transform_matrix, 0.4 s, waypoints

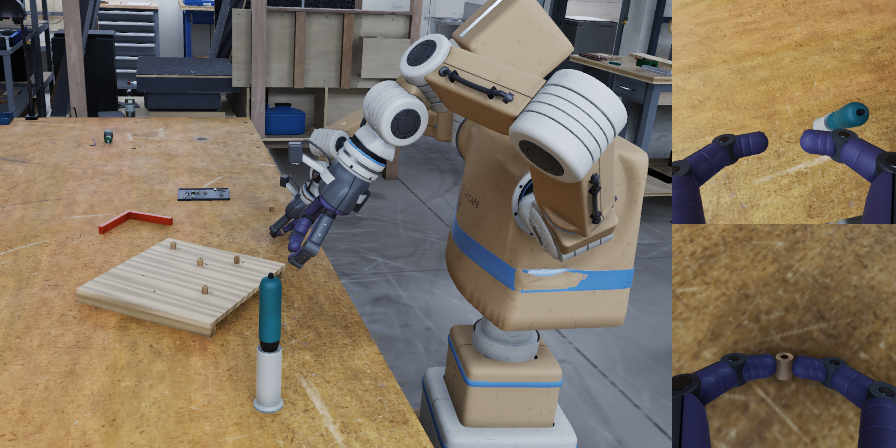R 446 -498 768, 47 -38 -80, -62 -79 0, 10, tips 0 -13 130, 0 13 130. L 428 321 1058, 53 0 -85, 0 -100 0, 23, tips 0 20 130, 0 -19 131. Base. Camera 439 1201 1440, -7 -93 -35, -100 6 5
right matrix: 0.629 -0.617 0.473 0.446 -0.490 -0.787 -0.376 -0.498 0.604 0.004 -0.797 0.768; gripper: 0.010; thumb: 0.000 -0.013 0.130; index: 0.000 0.013 0.130
left matrix: 0.848 0.001 0.530 0.428 0.002 -1.000 -0.001 0.321 0.530 0.001 -0.848 1.058; gripper: 0.023; thumb: 0.000 0.020 0.130; index: 0.000 -0.019 0.131
base: 0.000 0.000 0.000

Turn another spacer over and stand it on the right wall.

right matrix: 0.603 -0.617 0.505 0.444 -0.477 -0.787 -0.391 -0.496 0.639 -0.005 -0.769 0.763; gripper: 0.008; thumb: 0.000 -0.012 0.129; index: 0.000 0.012 0.130
left matrix: 0.845 -0.004 0.535 0.428 -0.005 -1.000 -0.001 0.321 0.535 -0.002 -0.845 1.057; index: 0.000 -0.020 0.130
base: 0.000 0.001 0.000
